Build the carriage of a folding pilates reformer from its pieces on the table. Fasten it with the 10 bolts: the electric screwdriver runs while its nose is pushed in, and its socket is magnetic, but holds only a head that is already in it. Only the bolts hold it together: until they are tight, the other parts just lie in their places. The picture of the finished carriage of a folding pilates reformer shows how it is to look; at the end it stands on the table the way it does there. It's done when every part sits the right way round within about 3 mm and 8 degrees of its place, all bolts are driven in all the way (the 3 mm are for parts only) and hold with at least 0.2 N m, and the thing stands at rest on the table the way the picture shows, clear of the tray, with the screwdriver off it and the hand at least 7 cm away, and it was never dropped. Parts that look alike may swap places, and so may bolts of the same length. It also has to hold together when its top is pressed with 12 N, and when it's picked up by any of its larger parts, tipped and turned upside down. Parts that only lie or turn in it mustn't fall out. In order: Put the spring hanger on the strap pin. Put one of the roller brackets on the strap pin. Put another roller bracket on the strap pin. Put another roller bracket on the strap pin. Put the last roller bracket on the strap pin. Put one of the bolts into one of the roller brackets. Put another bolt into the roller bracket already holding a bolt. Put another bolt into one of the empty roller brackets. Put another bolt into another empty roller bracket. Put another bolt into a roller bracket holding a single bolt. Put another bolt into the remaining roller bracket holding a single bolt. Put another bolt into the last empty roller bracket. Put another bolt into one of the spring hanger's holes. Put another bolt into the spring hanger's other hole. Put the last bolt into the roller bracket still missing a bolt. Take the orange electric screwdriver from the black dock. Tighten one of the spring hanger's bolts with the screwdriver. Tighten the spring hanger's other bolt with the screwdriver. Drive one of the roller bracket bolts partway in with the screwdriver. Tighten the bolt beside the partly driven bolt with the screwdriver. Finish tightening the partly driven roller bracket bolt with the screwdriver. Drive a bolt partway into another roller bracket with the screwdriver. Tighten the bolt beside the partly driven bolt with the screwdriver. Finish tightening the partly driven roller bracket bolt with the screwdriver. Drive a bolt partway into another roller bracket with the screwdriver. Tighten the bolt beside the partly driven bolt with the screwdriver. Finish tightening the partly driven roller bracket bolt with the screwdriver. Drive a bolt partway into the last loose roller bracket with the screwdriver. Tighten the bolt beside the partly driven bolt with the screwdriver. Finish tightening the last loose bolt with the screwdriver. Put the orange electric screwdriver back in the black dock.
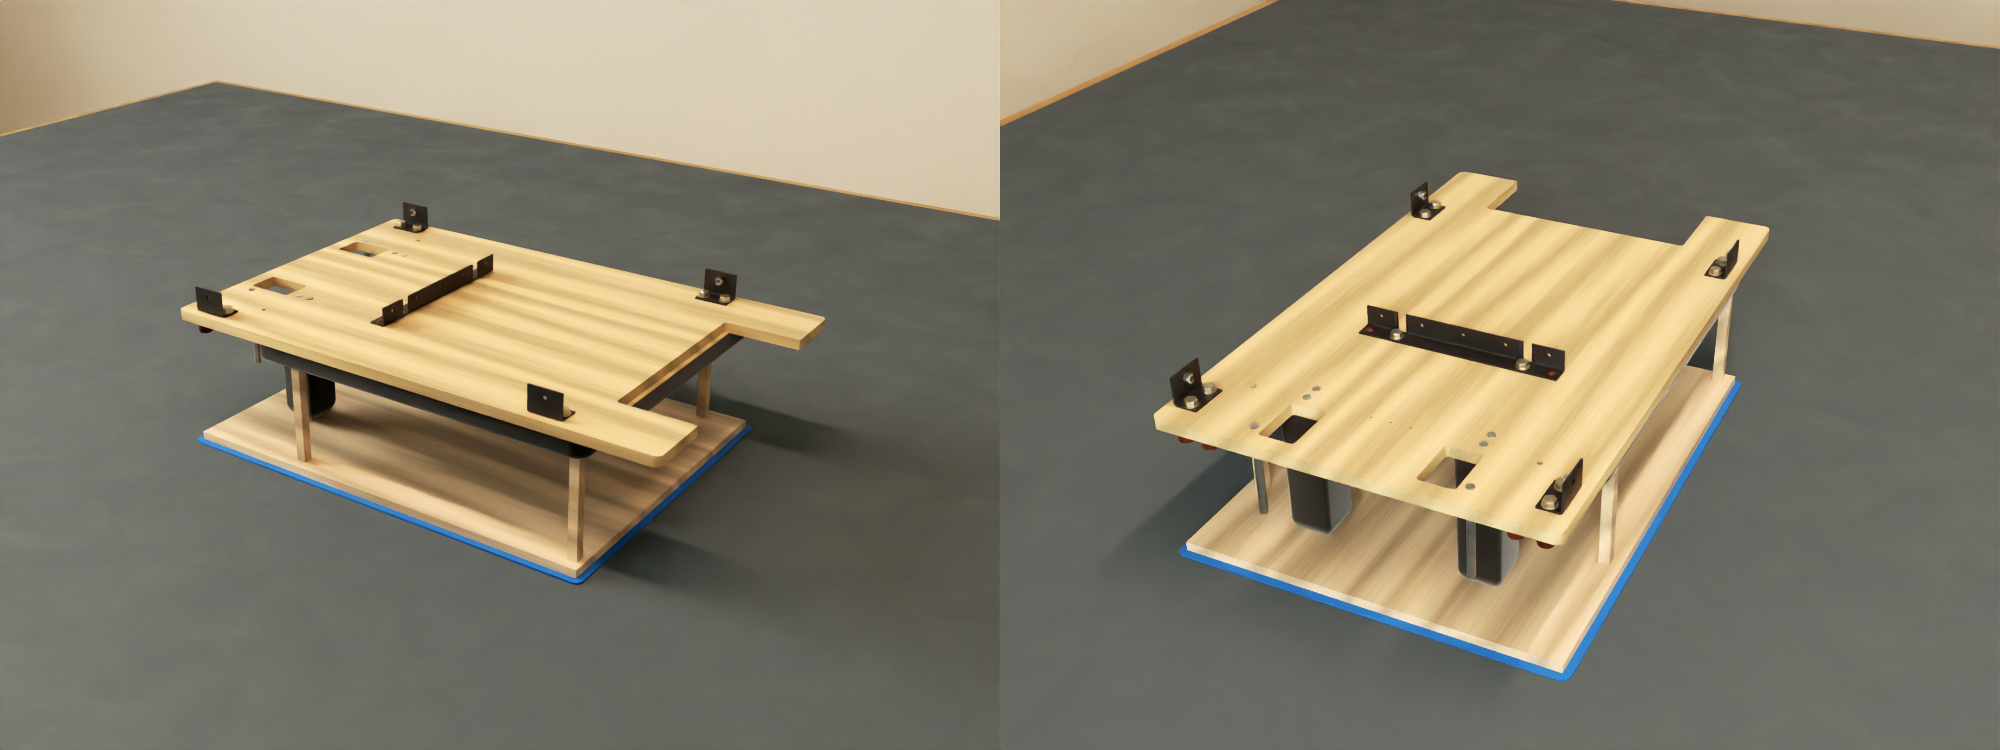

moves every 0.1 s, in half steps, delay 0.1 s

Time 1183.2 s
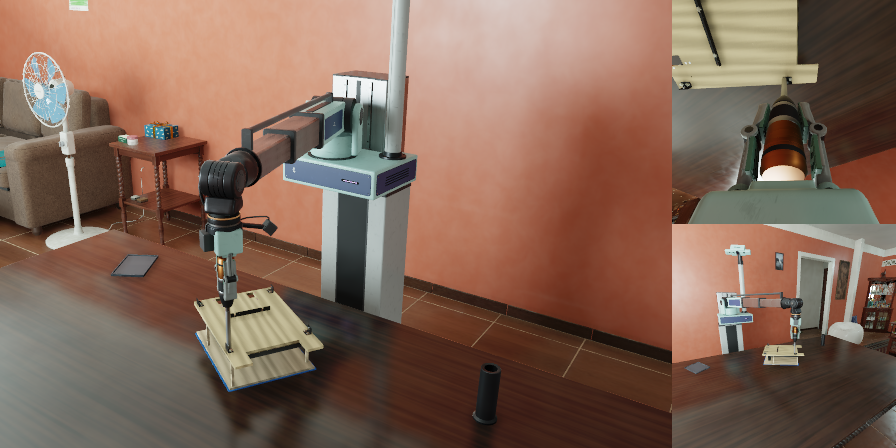C520 R446642542499600500544500410034e452586566

hold
R500510500
hold
hold
hold
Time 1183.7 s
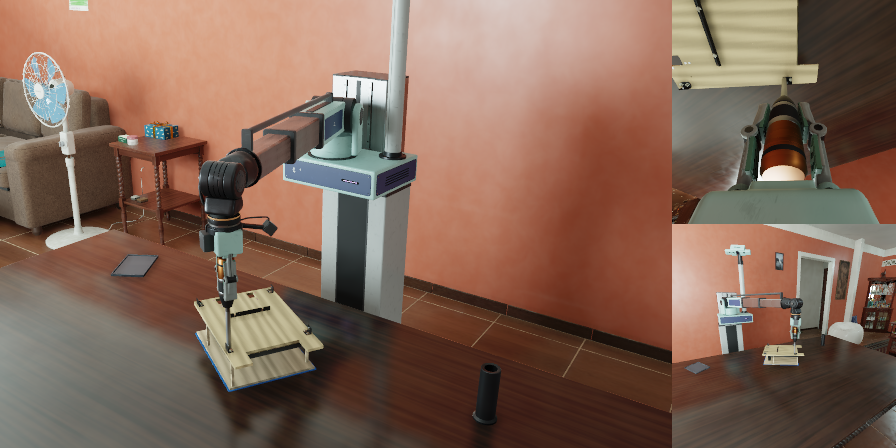C520 R446643542499600500544500410034e452586566

R500510500
hold
hold
hold
hold
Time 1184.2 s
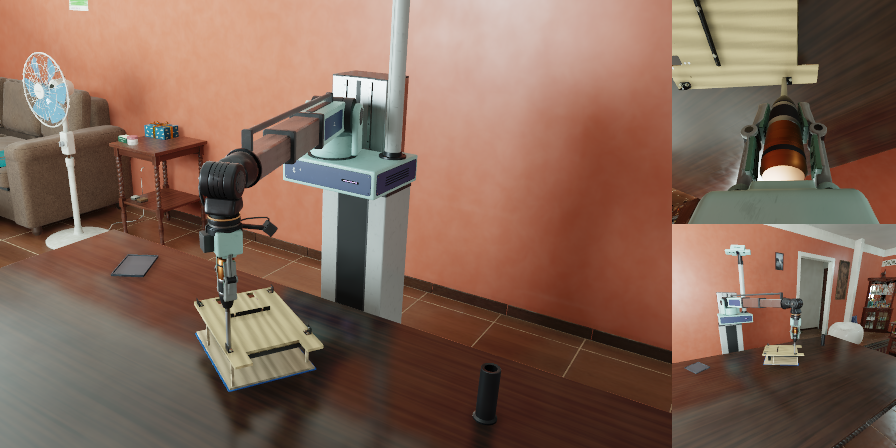C520 R446643542499600500544500410034e452587566

hold
hold
R500506500
R500500500
R500496500
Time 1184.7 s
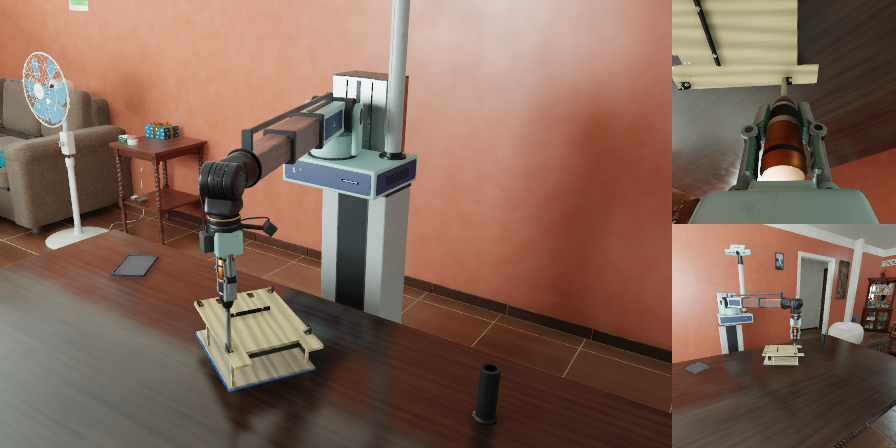C520 R446643542499600500544500410034e452586566

R500496500
hold
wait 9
R500496500
R500492500
R503484496
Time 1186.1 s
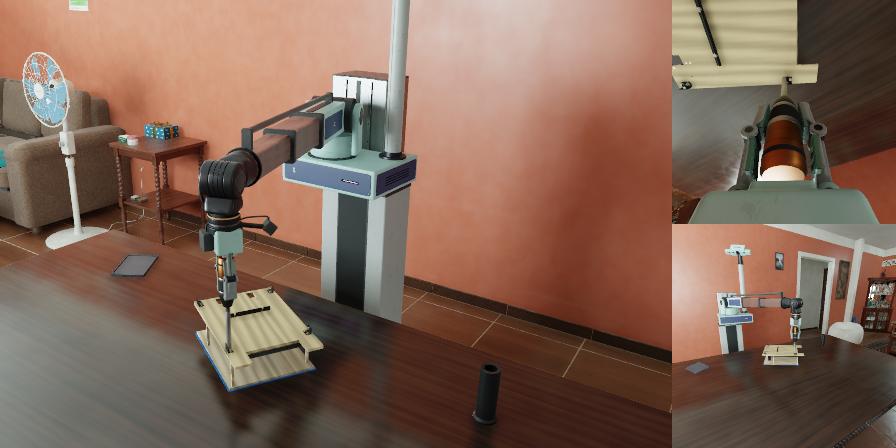C520 R446642542499600500544501410034e452586566

R505476495
R510472488
R511480484
R509492485
R505502493
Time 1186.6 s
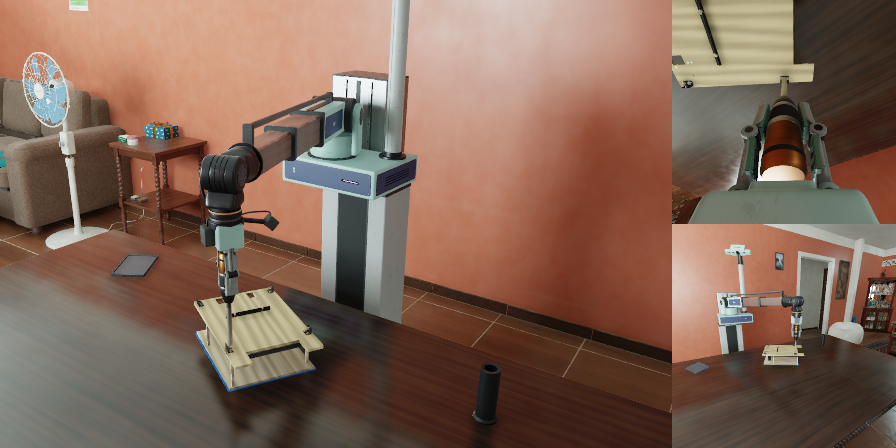C520 R447639540499600500544501410034e453583564

R503508496
R502510498
hold
hold
R500500500
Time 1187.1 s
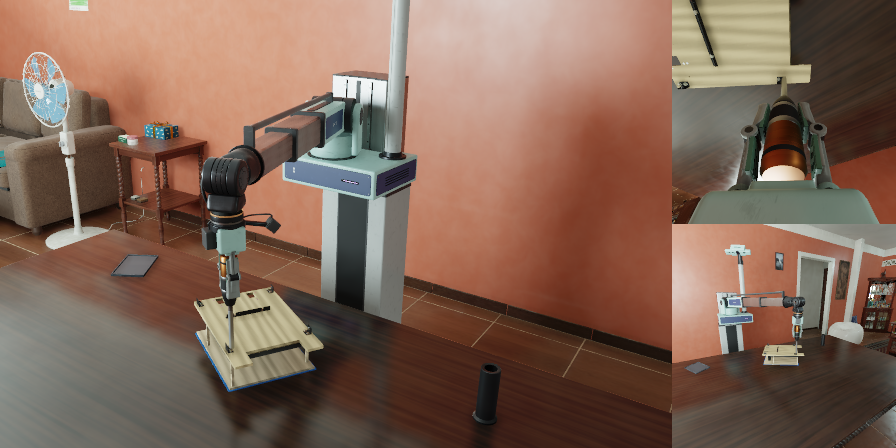C520 R448640539499600500544501410034e453584564

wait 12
R498500500
R496500499
hold
hold
hold
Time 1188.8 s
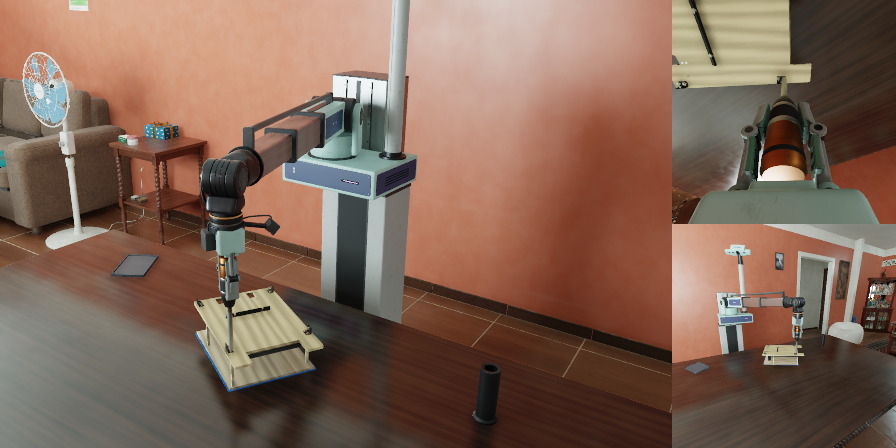C520 R447641539499600500544501410034e453584564

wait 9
R500502500
hold
R500504500
R500504502
R500506502
R500508500
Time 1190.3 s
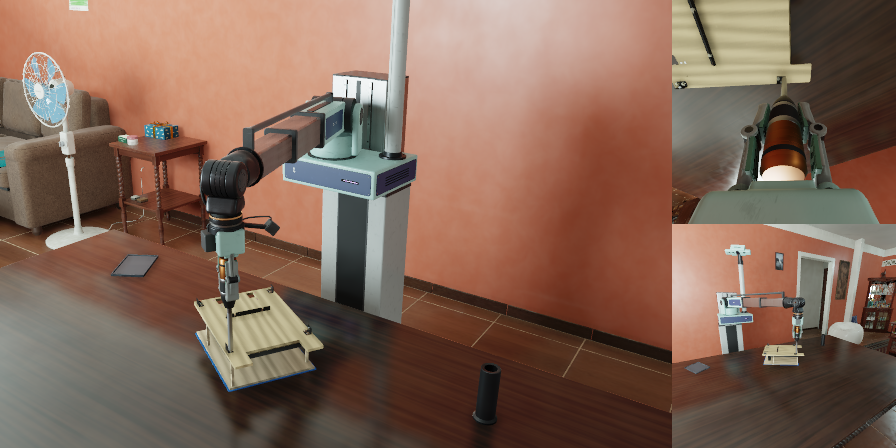C520 R447641539499600500544500410034e453585564

R500510500
R500510500
hold
hold
hold
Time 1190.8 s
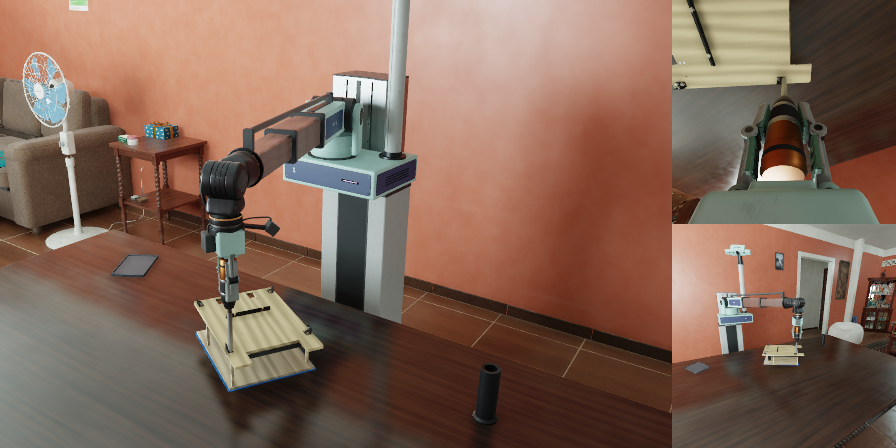C520 R447642539499600500544500410034e453586564

R500508500
hold
hold
R500508500
hold
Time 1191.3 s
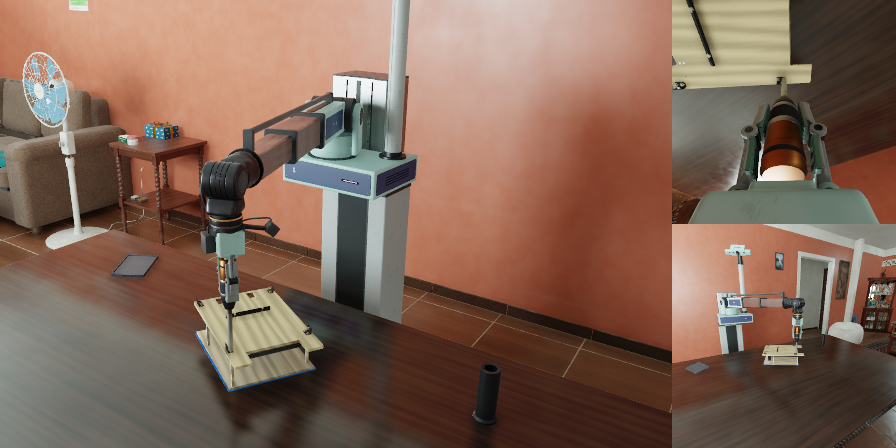C520 R447642539499600500544500410034e453586564

hold
R500508500
hold
R500508500
R500508500
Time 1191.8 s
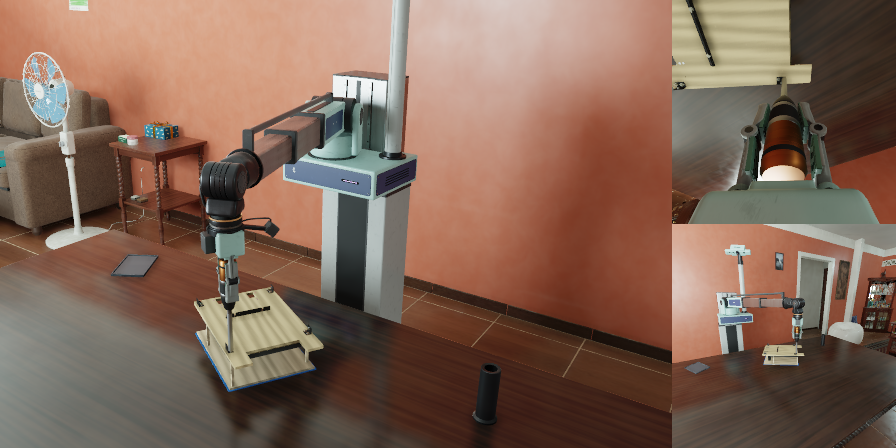C520 R447642539499600500544500410034e453586564

hold
R500510500
hold
hold
hold
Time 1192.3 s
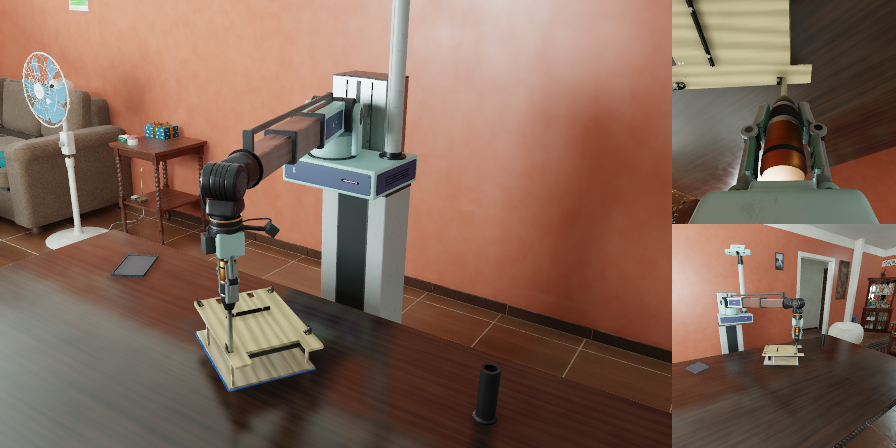C520 R448642539499600500544500410034e453586564

R498510500
hold
hold
hold
hold
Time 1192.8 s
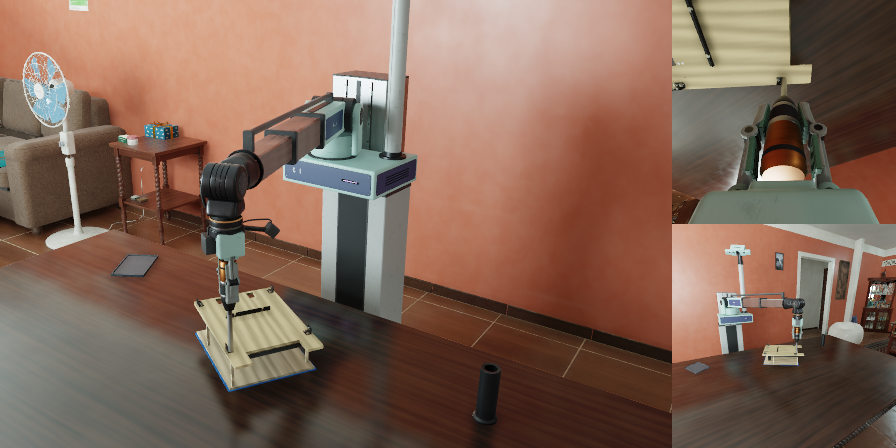C520 R448643539499600500544500410034e453586564

hold
hold
hold
hold
R500504500
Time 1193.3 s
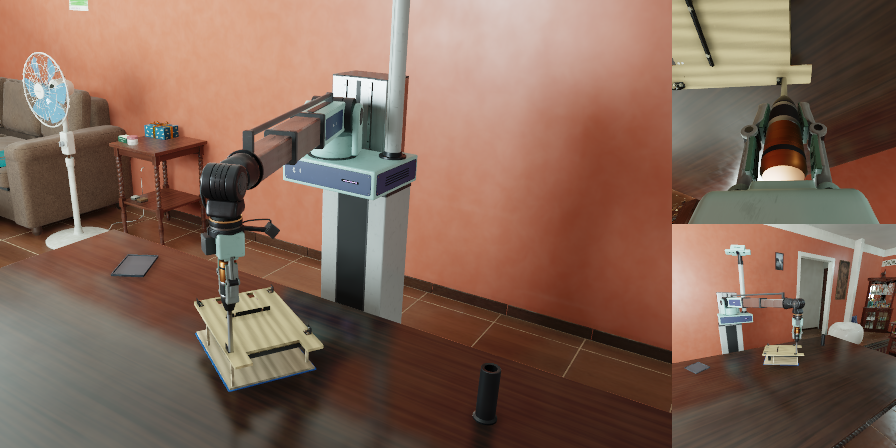C520 R447643539499600500544500410034e453586564

R500500500
R500496500
hold
hold
hold
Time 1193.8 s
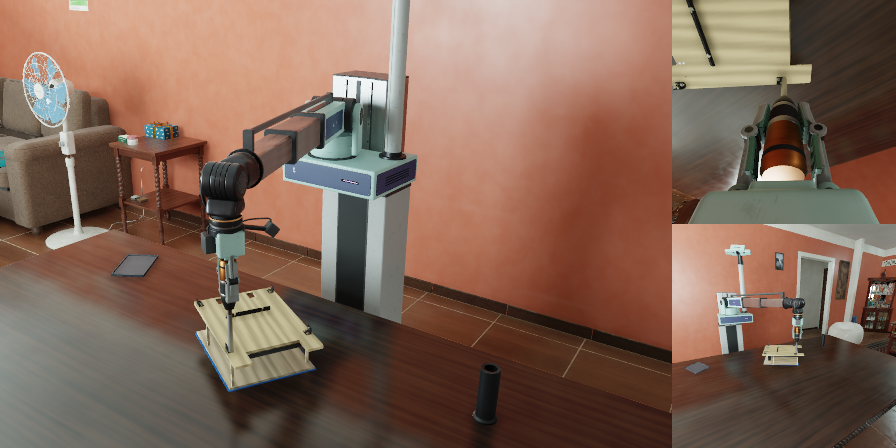C520 R447642539499600500544500410034e453586564

hold
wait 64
R500498500
R500496500
R498486502
R495474505
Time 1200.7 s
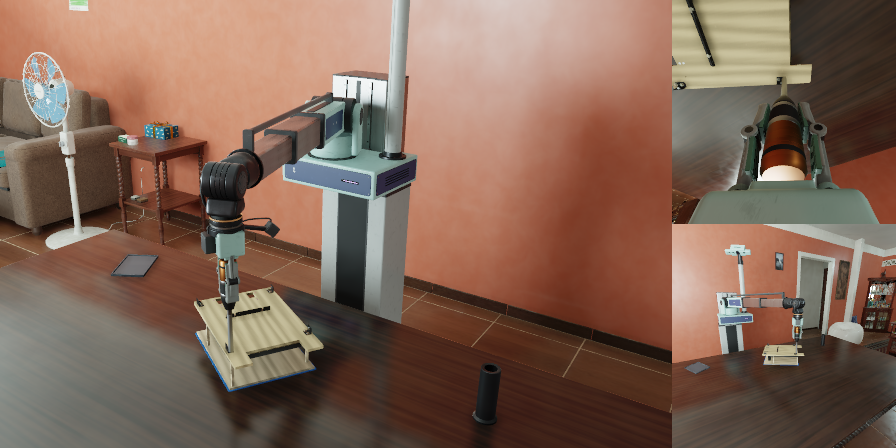C520 R447642539499600500544500410034e453586564

R488460522
R480452541
R469454565498500502500
R464460583
R457470598
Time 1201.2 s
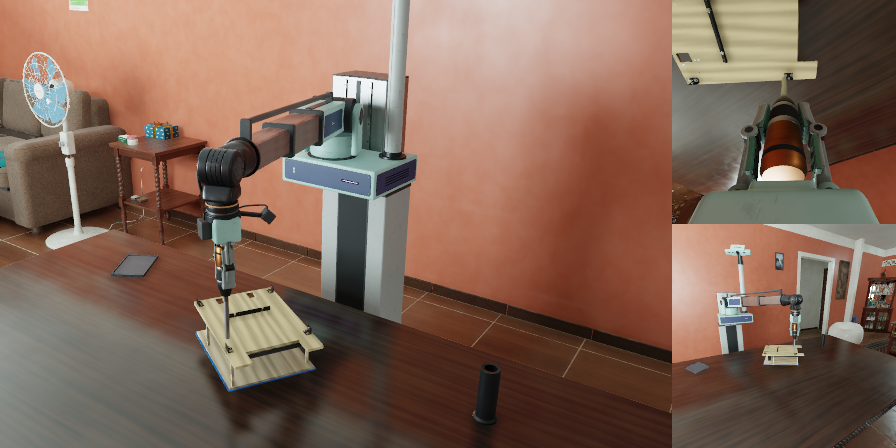C520 R444635546499600500544500410034e449579572

R454476605498500500500
R448480612498500500500
R443480617496498501500
R440484623
R439490627
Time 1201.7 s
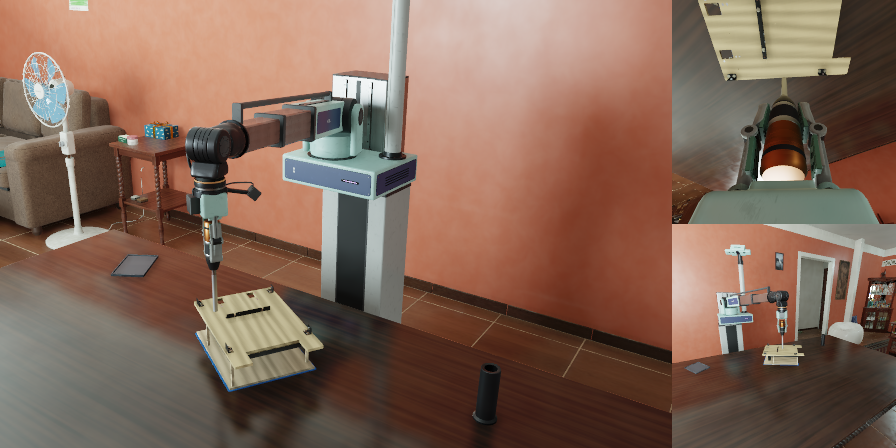C520 R433630567499600497544498410034e440575595

R444496622498500500500
R451502609498500500500
R464506583
R475506556
R488506530
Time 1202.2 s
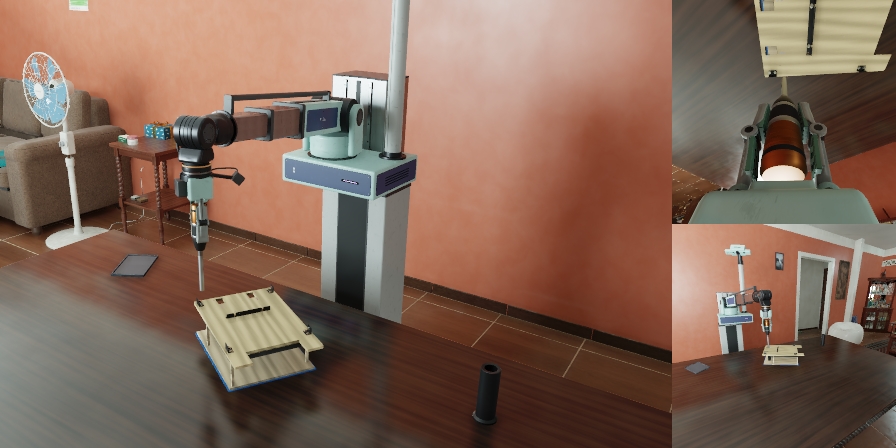C520 R424630588499600496545496411034e433576613

R493502515
hold
hold
hold
hold
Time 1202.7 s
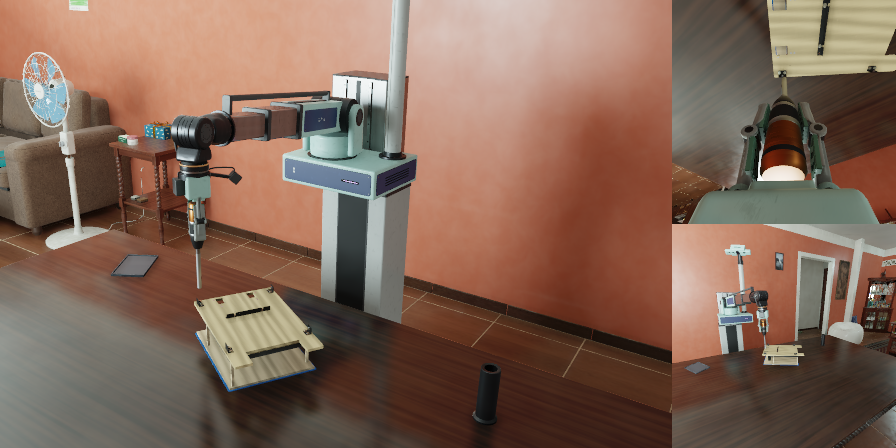C520 R422631591499600496545497411034e432576617

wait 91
R502502498
R502510498
R505522497
R507534497
R506538499
R504534499
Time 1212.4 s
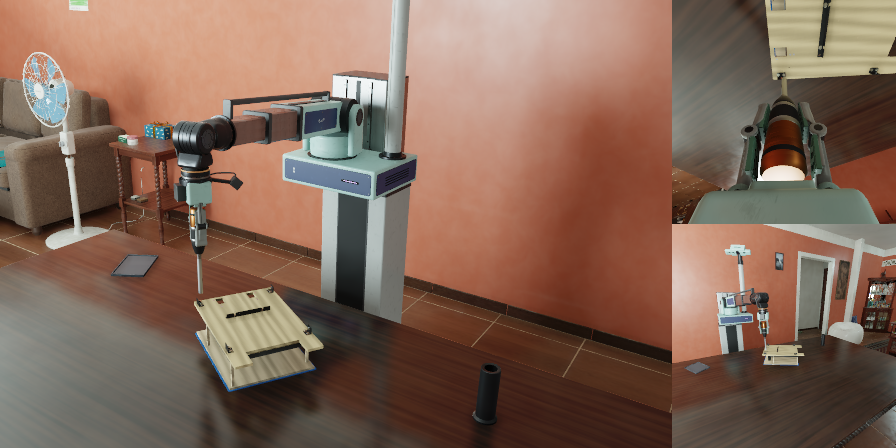C520 R423635591499600496545497411034e433579616

R502524500
R500516500
R500510500
hold
hold
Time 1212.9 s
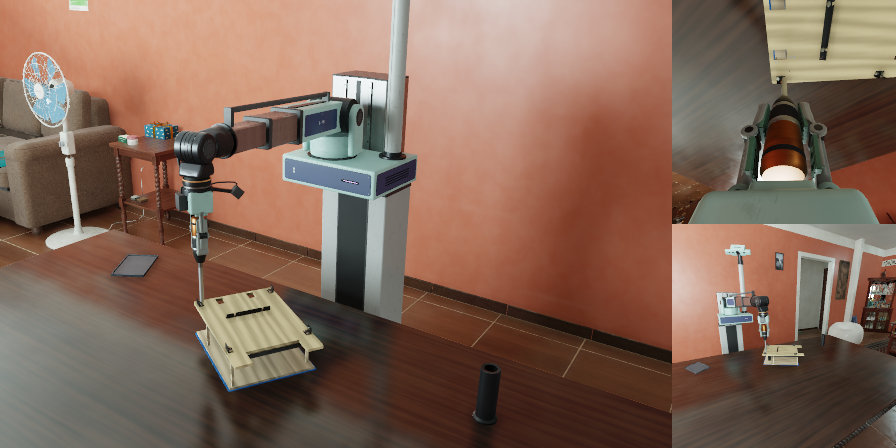C520 R423640591499600496545497411034e433584616

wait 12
R500500500
R500502500502500502500
hold
hold
hold
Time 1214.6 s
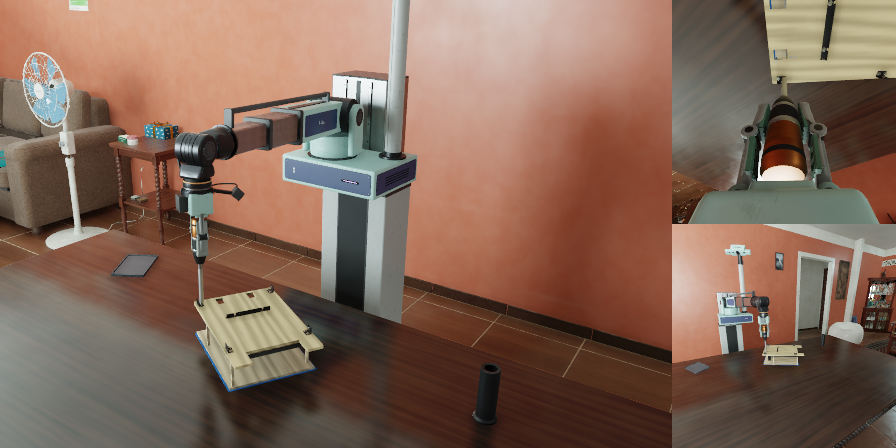C520 R423640591498600496545498411034e434584616

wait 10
R500502500
R500506500
R500510502498500500500
R500510502
hold
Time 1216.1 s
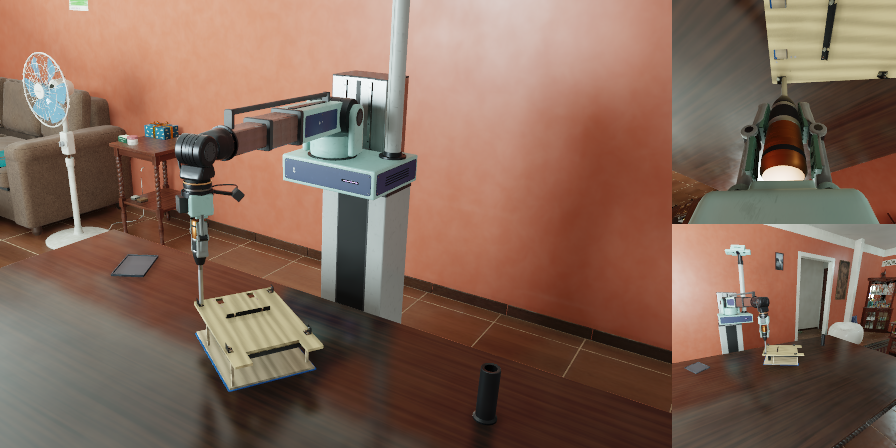C520 R423641591498600496545497411034e434585616

hold
hold
R500504500
R500500500
R500498500
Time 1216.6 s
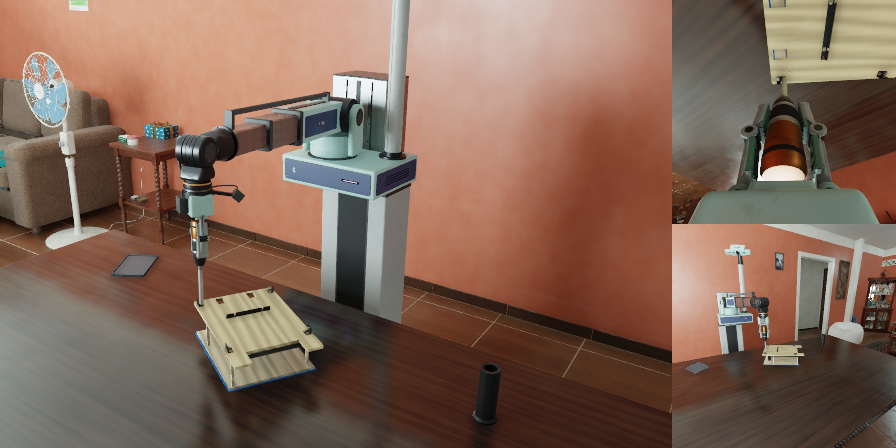C520 R423641591498600495545497411034e434586617

hold
hold
hold
hold
hold
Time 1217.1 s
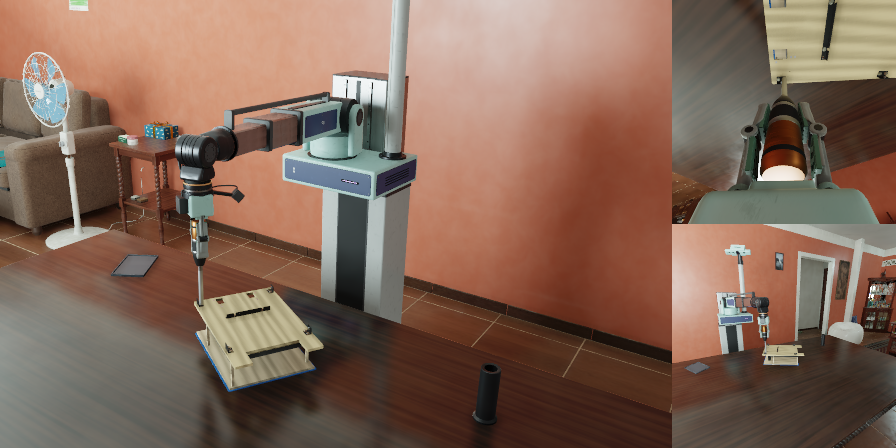C520 R423641591498600495545497411034e434585616

hold
hold
hold
hold
R500500500
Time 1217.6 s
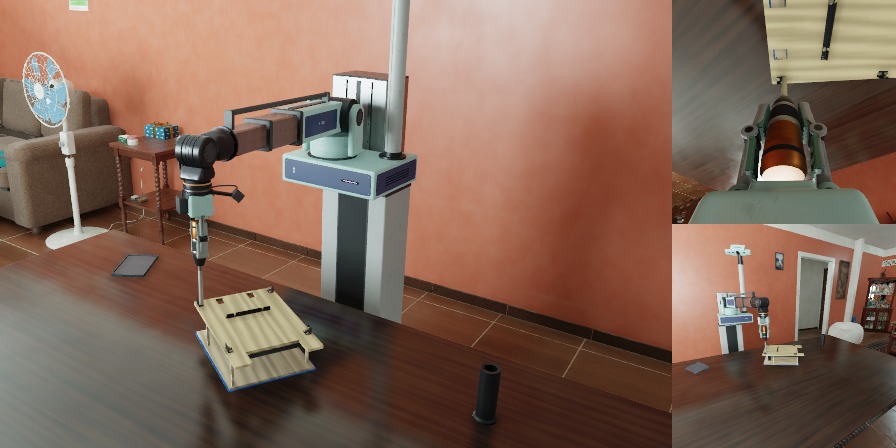C520 R423641591498600495545497411034e434585616

R500504500
R500506500
hold
R500508500
hold
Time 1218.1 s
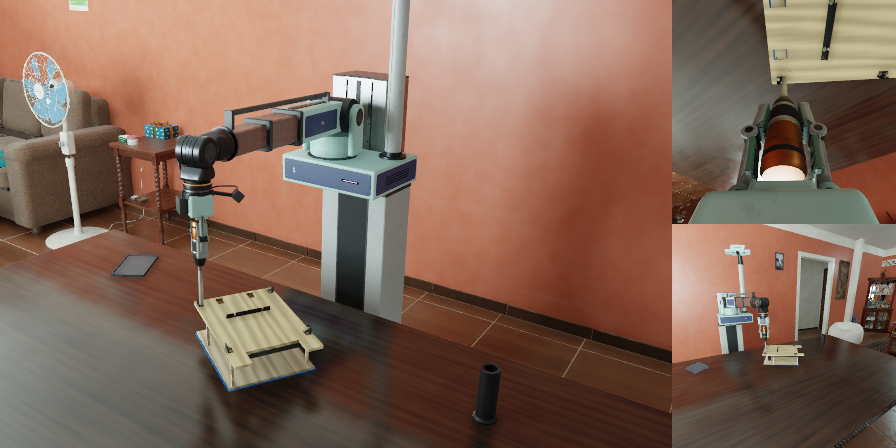C520 R423642591498600495545497411034e434586616

hold
hold
R500506500
hold
hold
R500506500
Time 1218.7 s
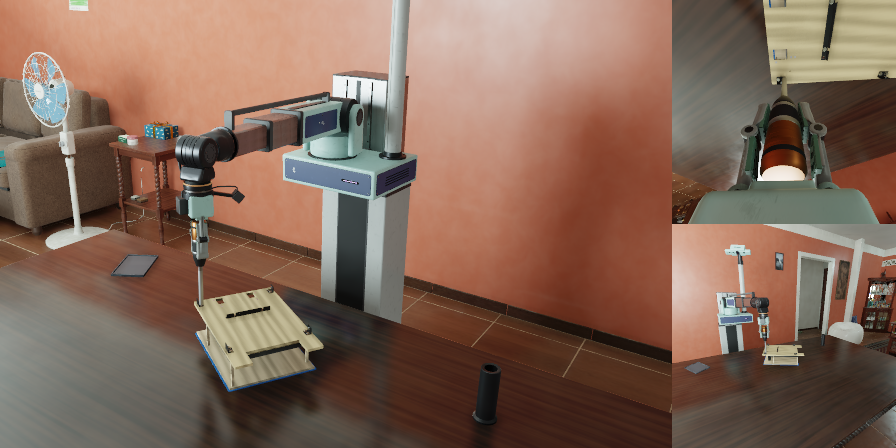C520 R423642591498600495545497411034e434586616

hold
hold
hold
hold
hold
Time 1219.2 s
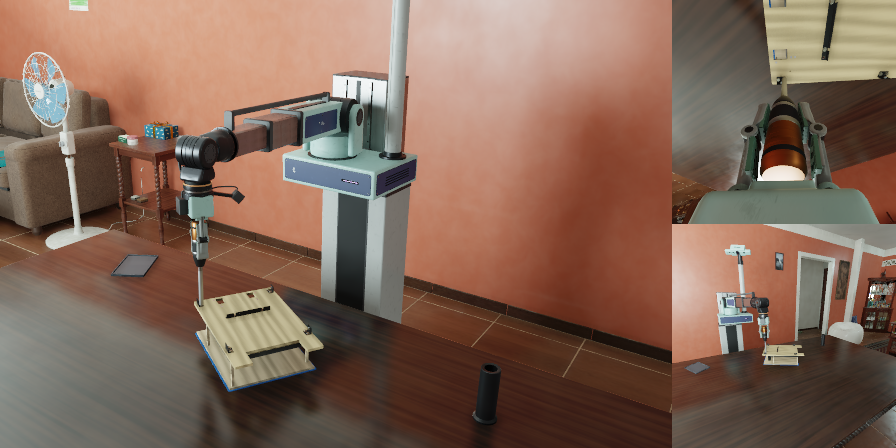C520 R423642591498600495545497411034e434586616

R500504500
R500498500
hold
R500498500
hold
hold
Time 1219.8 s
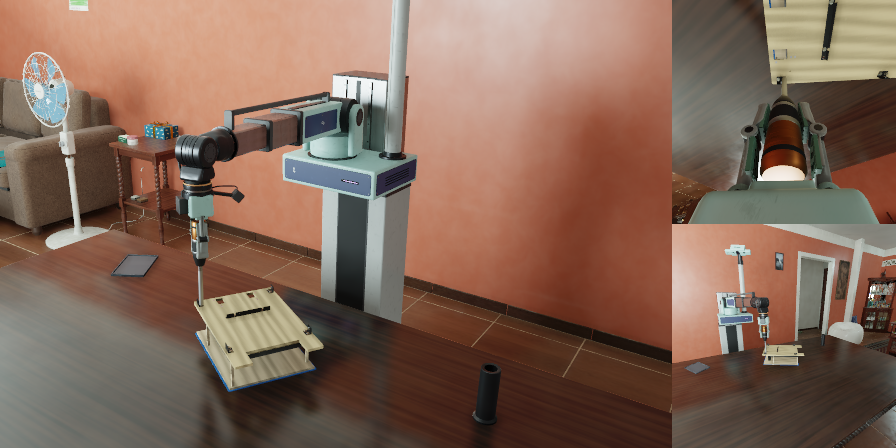C520 R423642591498600495545497411034e434586616

hold
hold
hold
hold
hold
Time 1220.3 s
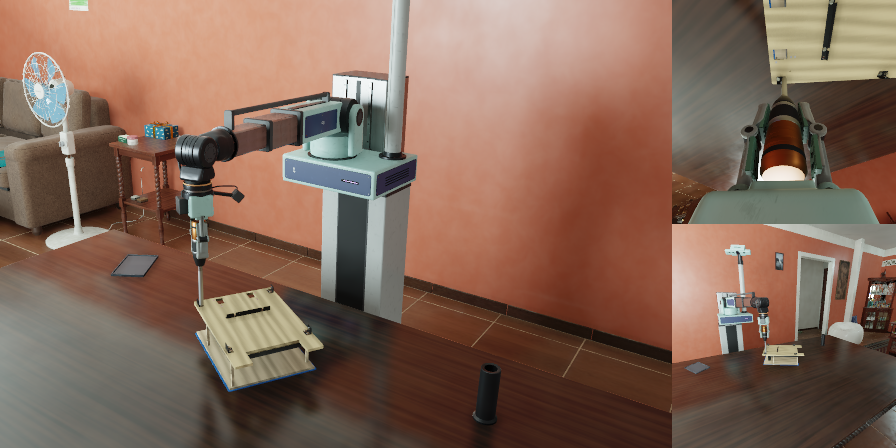C520 R423642591498600495545497411034e434586616

hold
hold
hold
hold
R500498502
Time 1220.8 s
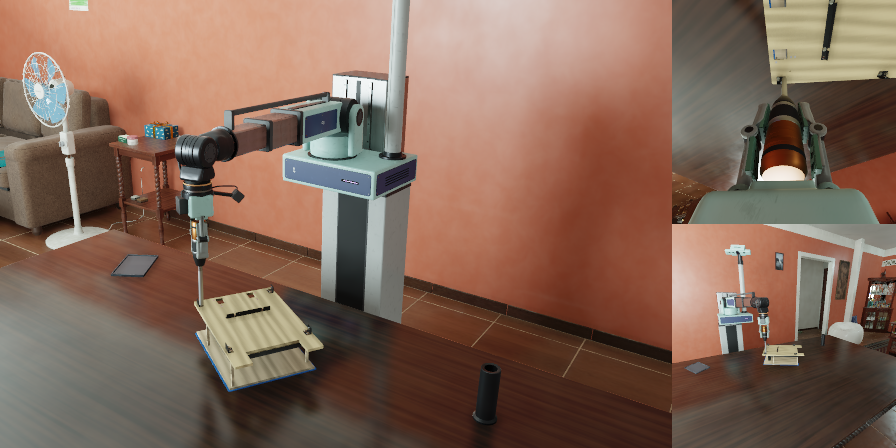C520 R423642591498600495545497411034e434586616

R500492502
R501484504
R500472508498500500500
R499458518494500501500
R495454526489500502500
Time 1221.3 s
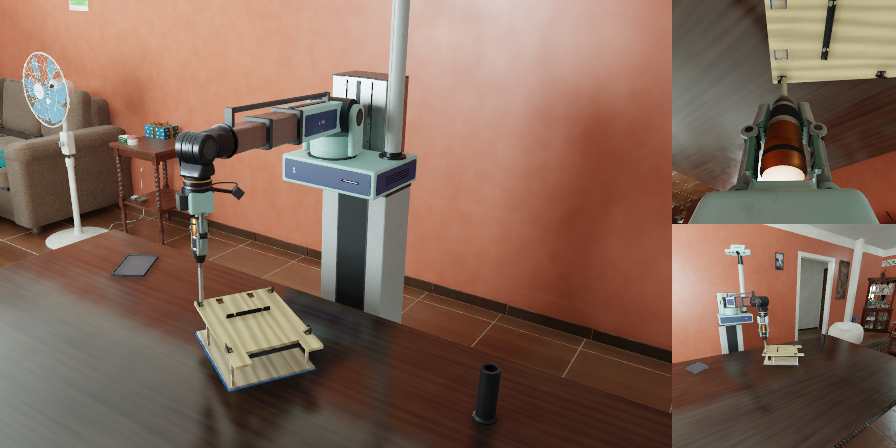C520 R423638592498600494545496411034e434583618

R492456531489500504500
R494462531489500502500
R495474526491500502500
R497486518
hold
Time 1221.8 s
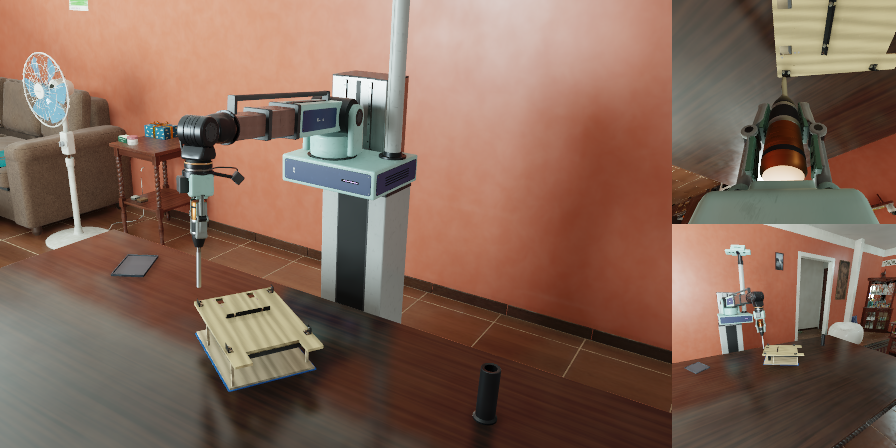C520 R422632597497599488545491411034e434578626

R499496504
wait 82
R504498501500500502500
R510498502499500506500
R522500502498502512500
R534500502498502520500
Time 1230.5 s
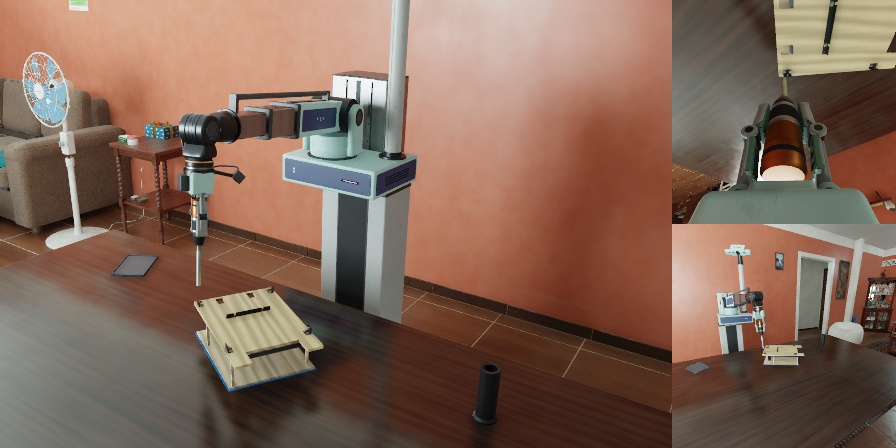C520 R422632598495599487545491411034e436578628

R544502502497504524500
R549504501499504528500
R543504500499502526500
R533502500498502520500
R520502500500502512500
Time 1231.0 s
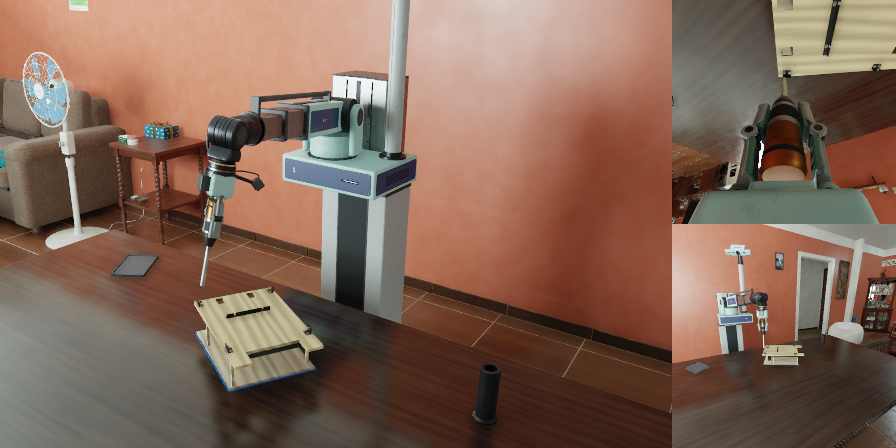C520 R430632598479597486544497410034e449579630

R512500500
hold
hold
hold
hold
hold
